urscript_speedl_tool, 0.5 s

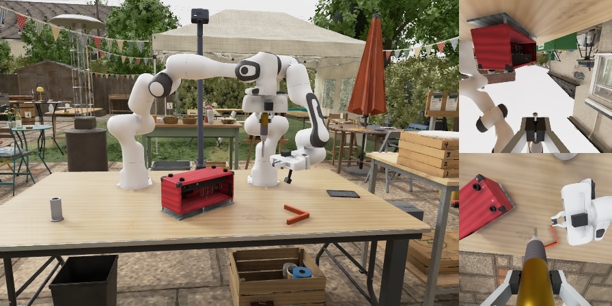R 157 125 1393, -1 100 2, 97 0 24, 34. L 220 333 1427, -88 11 -46, 46 -2 -89, 2. Camera 1281, 0 19 98, 100 -2 0

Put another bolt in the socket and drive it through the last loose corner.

speedl(in_tool([0.000, 0.000, 0.001, 0.00, 0.00, 0.00]), a=5) # right
rq_move(179) # right
speedl(in_tool([-0.022, -0.002, 0.098, -0.01, -0.09, -0.04]), a=5) # left
rq_move(240) # left
